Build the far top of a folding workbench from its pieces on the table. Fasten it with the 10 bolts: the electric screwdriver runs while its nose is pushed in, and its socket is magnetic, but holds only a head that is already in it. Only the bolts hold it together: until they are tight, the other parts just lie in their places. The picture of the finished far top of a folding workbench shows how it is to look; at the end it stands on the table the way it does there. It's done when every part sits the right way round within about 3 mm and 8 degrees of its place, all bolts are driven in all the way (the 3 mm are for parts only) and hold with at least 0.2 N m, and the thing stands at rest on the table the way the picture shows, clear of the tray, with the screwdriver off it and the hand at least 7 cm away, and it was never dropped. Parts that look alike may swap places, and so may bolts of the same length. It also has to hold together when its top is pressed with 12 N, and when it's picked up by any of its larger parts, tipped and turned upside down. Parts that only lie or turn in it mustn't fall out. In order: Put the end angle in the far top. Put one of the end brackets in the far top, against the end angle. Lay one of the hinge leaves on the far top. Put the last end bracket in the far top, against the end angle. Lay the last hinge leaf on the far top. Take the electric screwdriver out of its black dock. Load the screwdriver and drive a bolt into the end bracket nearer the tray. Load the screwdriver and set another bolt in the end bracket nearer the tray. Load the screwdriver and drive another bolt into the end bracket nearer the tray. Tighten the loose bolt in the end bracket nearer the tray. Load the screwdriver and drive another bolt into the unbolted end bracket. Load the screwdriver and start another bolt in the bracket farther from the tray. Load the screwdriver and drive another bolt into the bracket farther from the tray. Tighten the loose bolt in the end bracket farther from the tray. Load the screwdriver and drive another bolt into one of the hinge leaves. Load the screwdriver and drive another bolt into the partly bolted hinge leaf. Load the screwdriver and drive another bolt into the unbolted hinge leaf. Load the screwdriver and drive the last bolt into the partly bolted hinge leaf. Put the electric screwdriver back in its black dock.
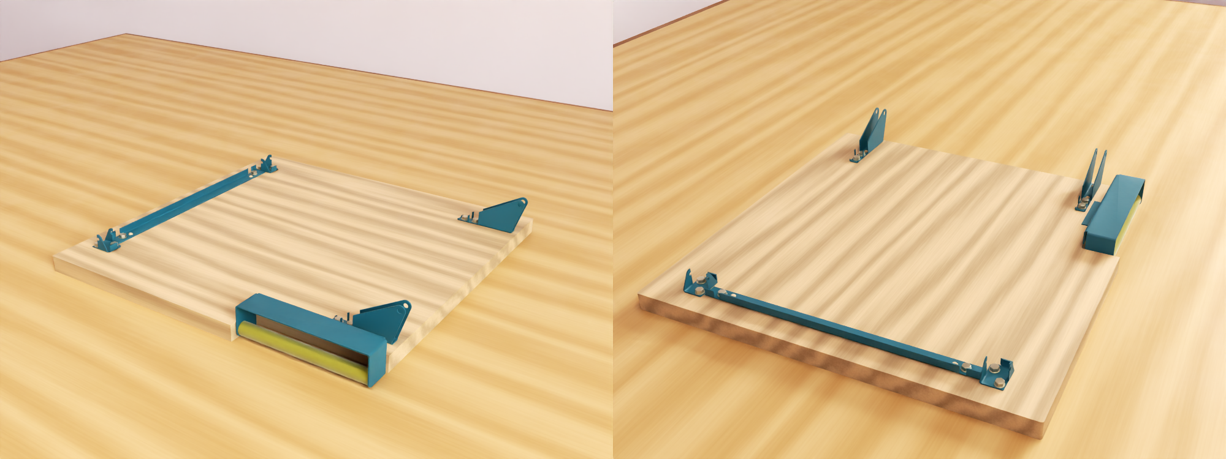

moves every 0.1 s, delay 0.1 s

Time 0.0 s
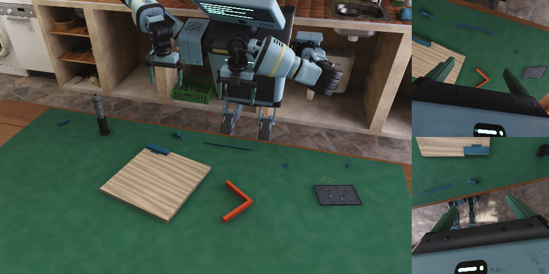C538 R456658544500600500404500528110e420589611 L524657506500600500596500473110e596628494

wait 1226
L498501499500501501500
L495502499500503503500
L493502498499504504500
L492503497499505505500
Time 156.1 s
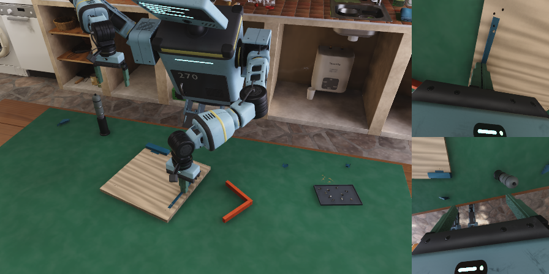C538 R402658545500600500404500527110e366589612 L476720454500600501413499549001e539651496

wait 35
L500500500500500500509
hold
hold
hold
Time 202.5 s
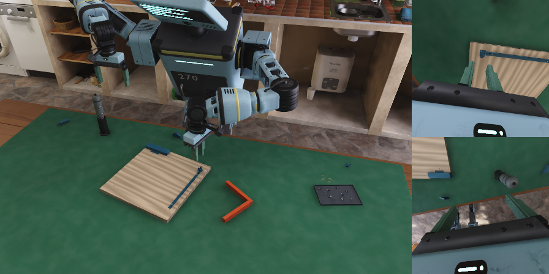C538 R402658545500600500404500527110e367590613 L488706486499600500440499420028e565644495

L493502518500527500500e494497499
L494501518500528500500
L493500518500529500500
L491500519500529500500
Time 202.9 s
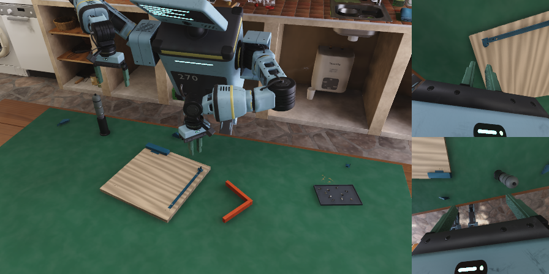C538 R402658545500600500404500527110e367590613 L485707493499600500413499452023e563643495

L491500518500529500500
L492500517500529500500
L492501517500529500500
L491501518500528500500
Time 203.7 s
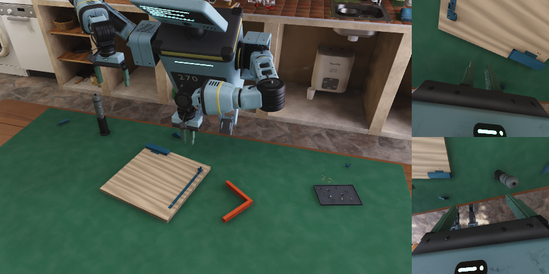C538 R402658545500600500404500527110e367591613 L477707509500600500408500539023e553643494

L492502519500528500500
L491501519500529500500
L491500519500529500500
L492500518500529500500e486497501
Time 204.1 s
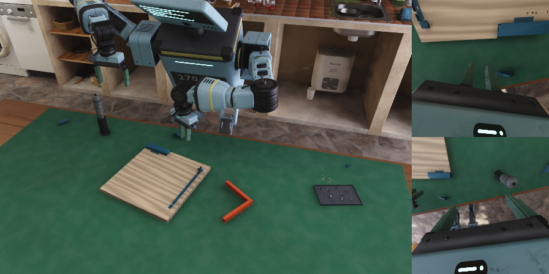C538 R402658545500600500404500527110e367591613 L474708518500600499434500575023e548644494

L492500518500529500500
L493500518500529500500
L493500518500528500500
L492500518500528500500
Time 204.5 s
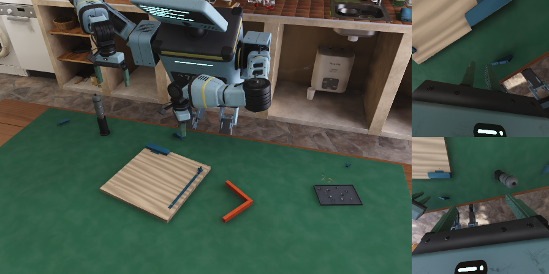C538 R402658545500600500404500527110e367590613 L470708526500600499473501596023e541643495

L492501517500529500500
L492502517500529500500
L492501517500528500500e485498504
L493501516500526500500
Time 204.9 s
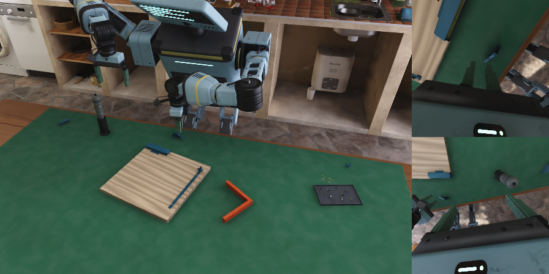C538 R402658545500600500404500527110e367590613 L467708534500600499517501599023e534644496

L494503514500522500500
L495505513501518500500
L496507509501513500500
L498512505500508500500
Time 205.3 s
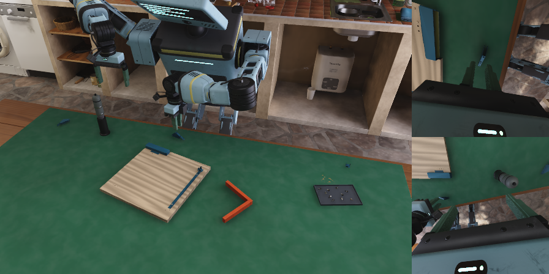C538 R402658545500600500404500527110e366589612 L464710540499600500547500588023e529644497

L499512502
L500509500
L500504500500500500500
L500501500
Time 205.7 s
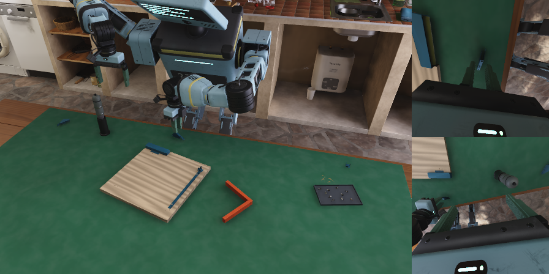C538 R402658545500600500404500527110e366589612 L464714540500600500552501586023e527647498

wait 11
L500501500
L501502500
L501505501
L502508501
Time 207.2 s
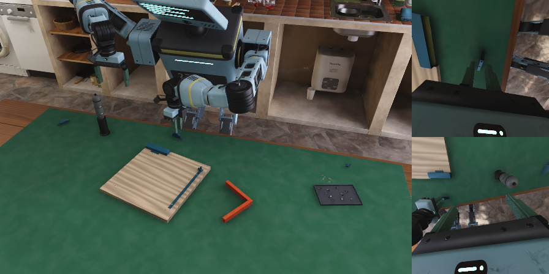C538 R402658545500600500404500527110e366589612 L464715540500600500552501586023e527647498

L502511501500501500500
L502513500
L501512500
L500510500
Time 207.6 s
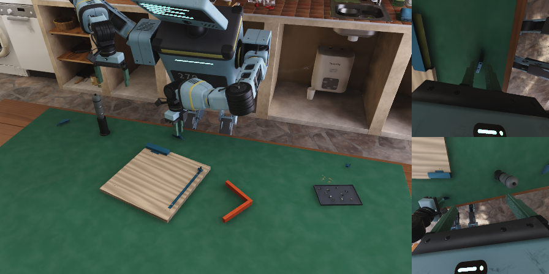C538 R402658545500600500404500527110e366589612 L465719541500600499552501585023e527650498

L499508499
L499505499
hold
L500501500
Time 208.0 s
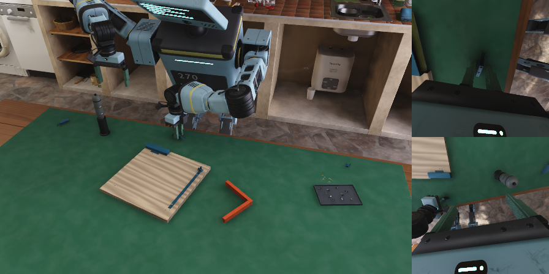C538 R402658545500600500404500527110e366589612 L465723541500600500552501585023e527652498

L500501500500500500477
hold
hold
hold
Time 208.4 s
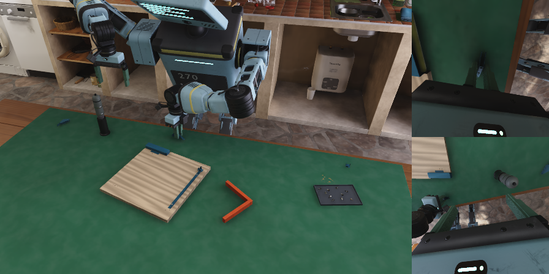C538 R402658545500600500404500527110e366589612 L464723540500600500552501585009e527652498

L500499500
L500496500
L500493500
L500486500
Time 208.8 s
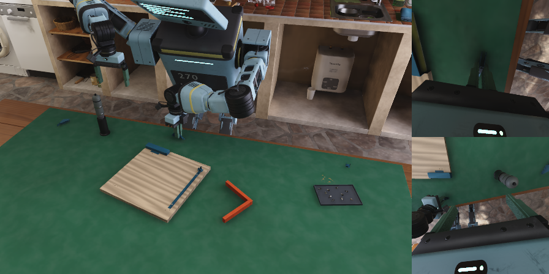C538 R402658545500600500404500527110e366589612 L464722541500600500552501585008e527652498

L500479500e500484498
L500478500
L500481501
L500486500
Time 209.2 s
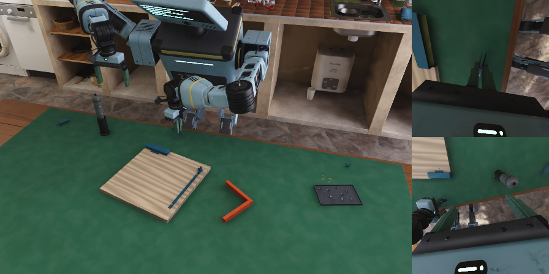C538 R402658545500600500404500527110e367590613 L465715541499600500552501585008e528647498

L500491500
hold
hold
hold
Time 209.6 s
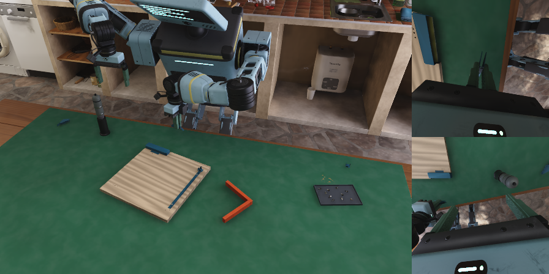C538 R402658545500600500404500527110e367590613 L464710541500600500552501585008e528644498

hold
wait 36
B502498500
B505493500
L499500500 B510485499
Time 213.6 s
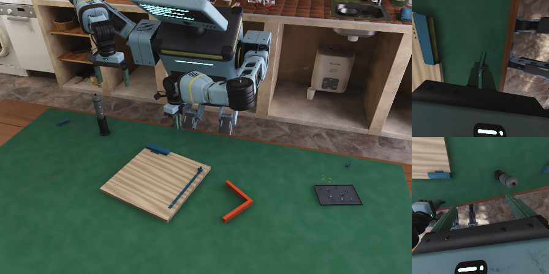C538 R402658545500600500404500527110e366590612 L464710540499600499552501585008e527644497

B516478499
B520473499
B522470499
B523468499
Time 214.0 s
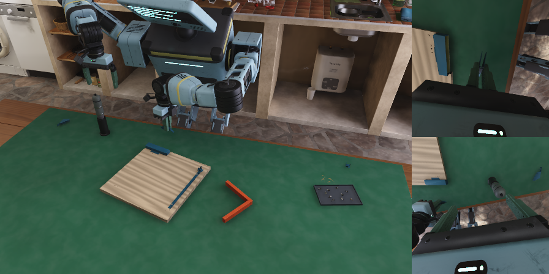C538 R387658540500600500404500528110e352590608 L450710535500600500553501585008e513644492

B524468499
B522470499
B519473499
B516479500
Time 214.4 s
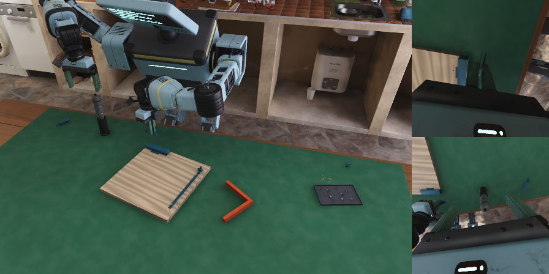C538 R373658535500600500404500528110e340590603 L435710530500600500553500585008e500644488

B511485500
B506492500
hold
hold
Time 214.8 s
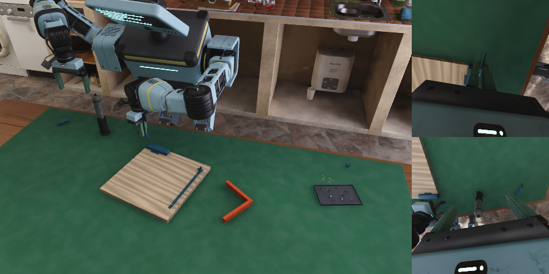C538 R366658533500600500404500528110e331590600 L428710528500600500553500585008e491644484

hold
hold
hold
hold
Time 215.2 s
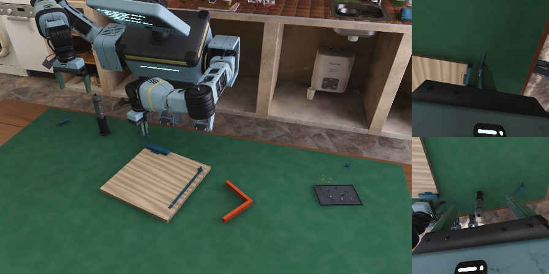C538 R367658533500600500404500528110e332590600 L429710528500600500553501585008e492644484

hold
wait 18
R499500499
R497500498498500500500
R494501495496501500500
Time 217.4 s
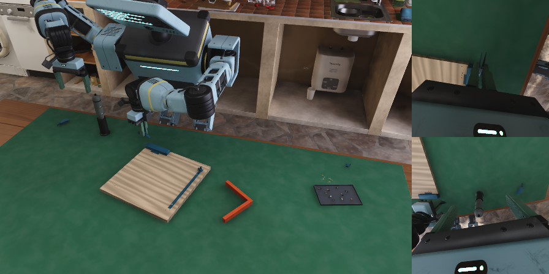C538 R366658533500600499404500528110e331590600 L429710528500600500553501585008e492644484

R491501492494501501500
R487500489492502501500e498503509
R483500487490502501500
R480499485488502502500e496507513
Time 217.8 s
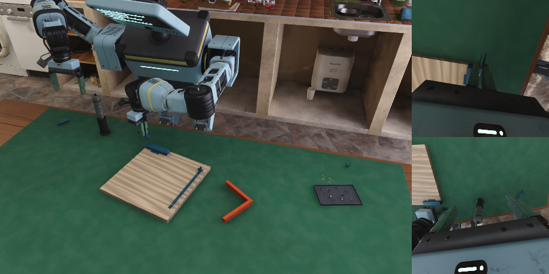C538 R362658529499599489405502530110e330592603 L429710528500600500553501585008e492644484

R477499483486502502500
R475498481484501503500e494511516
R473497479483501503500e494511517
R472495479482500504500e493515517
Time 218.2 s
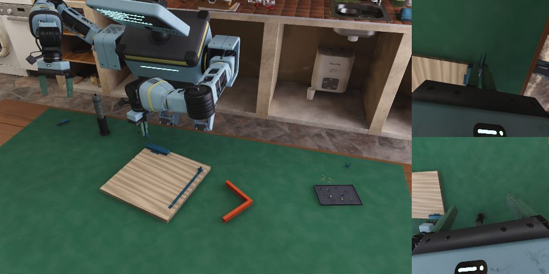C538 R351658521495594467405506531110e327596609 L429710528500600500553501585008e492644484

R471494479480499504500e492519518
R471494479479498504500
R473493478479497505500e491523516
R476492478479496506500e493521514
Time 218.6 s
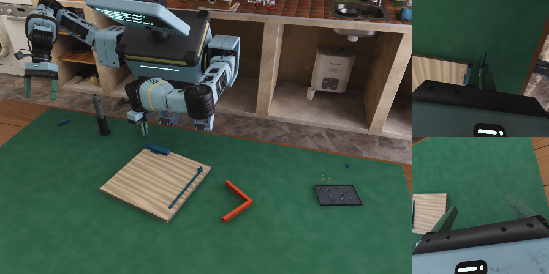C538 R338655511492580441404510526110e323605617 L429710528500600500553501585008e492644484

R481491479478495506500
R486491480478493507500e491530511
R492491481479491508500
R500491481479489508500
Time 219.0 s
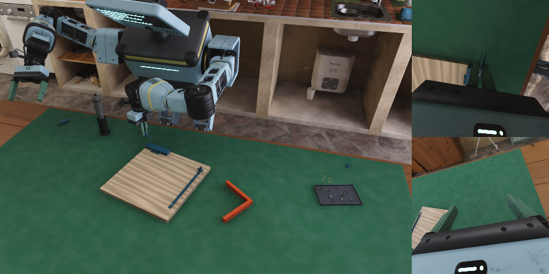C538 R331652502492556417401507514110e319617622 L429710528500600500553501585008e492644484

R509491481479487508500
R517492483479485508500e492533497
R523492485479483508500
R529491486480482508500
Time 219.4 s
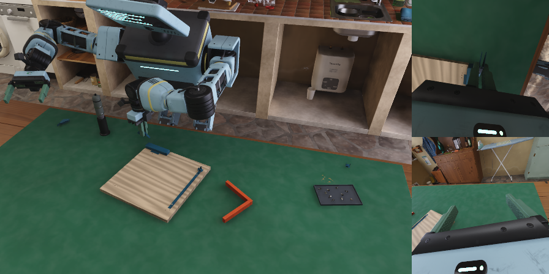C538 R336648494507527404400496492110e316630623 L429710528500600500553501585008e492644484

R533492488482482507500
R536494490483482506500
R539497493484481506500
R542500496486479506500
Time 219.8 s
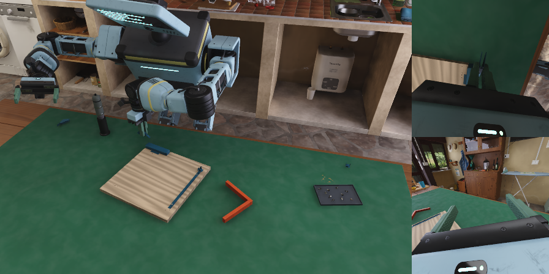C538 R352645490533502406408480467110e313643617 L429710528500600500553501585008e492644484

R544504500489478506500
R550509504490476509500
R548515506493477510500
R545518509495478510500
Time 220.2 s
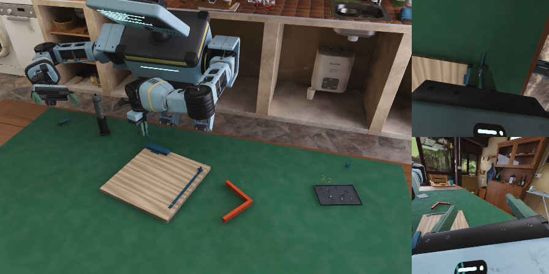C538 R372648490563493423426463443110e312652607 L429710528500600500553501585008e492645484

R542521512496478511500e500506477
R538524514497479511500
R534526515498480512500
R530528515499482512500
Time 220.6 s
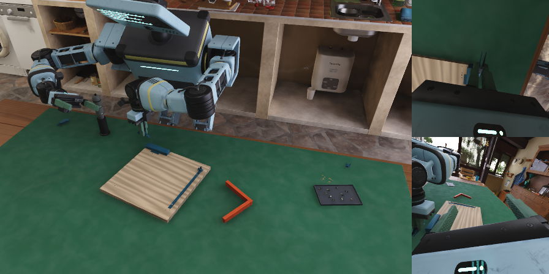C538 R390658496585501448455450426110e312655597 L429710528500600500553501585008e492644484

R525526514500483512500e502498480
R520526514501485512500
R515524513501487512500
R512522511501489511500
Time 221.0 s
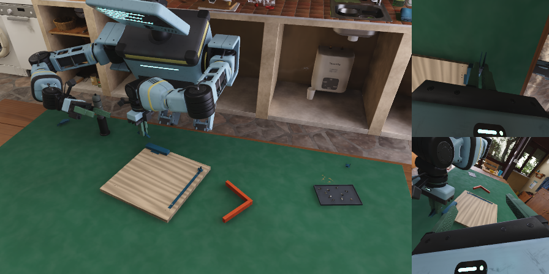C538 R400670502594518470485444419110e313655588 L429710528500600500553501585008e492644485

R508519509501490509500
R505516507501492507500
R504512506500494506500
R503508504500496504500
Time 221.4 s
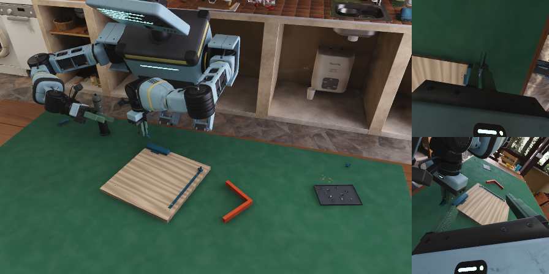C538 R403677506594530483503444417110e314656583 L429710528500600500553501585008e492644485

R501504502
R500501501500500501500
hold
hold
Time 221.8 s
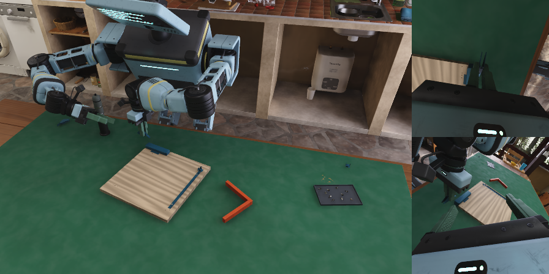C538 R404679507593533486507444417110e314655582 L429710528500600500553501585008e492644485

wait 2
R500500500500500500460
R500500499502500499460 L500497500
R501500499504501498460 L500493500
R502501498508503496460 L501491497502498503500
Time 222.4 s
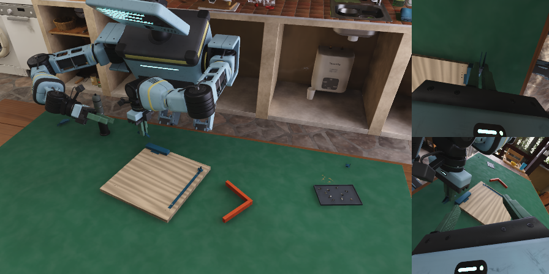C538 R404679507594532486506447416081e314656581 L429709528500600500553501585008e492643485

R504503497513504494460e500500496 L501490493504495507500
R506503496517505491460 L501490489506491512500
R507503494521506489470 L501490484509488516500
R507503494523506488500 L501489481512487518500
